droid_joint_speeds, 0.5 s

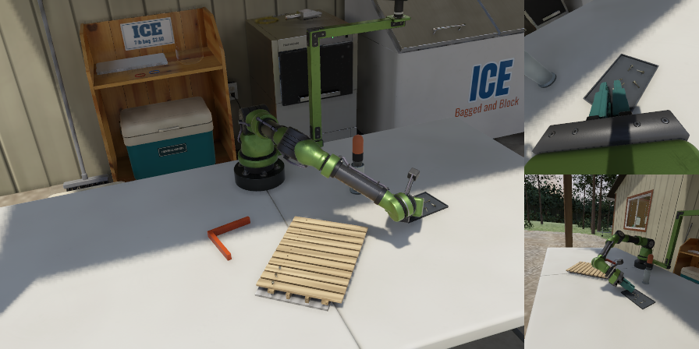R joints -1 78 50 58 -24 97 36, 370 342 794, -68 55 -49, 63 78 0, 11. Camera 1477 -346 1622, -85 20 -49, 27 96 -8

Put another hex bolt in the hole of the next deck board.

[-0.01, 0.04, -0.01, 0.00, 0.01, -0.04, 0.00, 0.88]
